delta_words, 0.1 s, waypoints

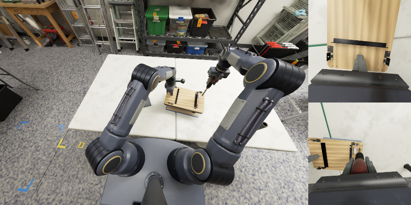R 403 546 501, 0 100 2, 99 0 -10, 35. L 145 687 507, 20 98 -6, -27 0 -96, 0. Base. Camera 798, 0 85 52, 100 0 0

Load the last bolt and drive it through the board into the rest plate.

R tipleft 1 close 34 L down 4 tipright 1 B500500500
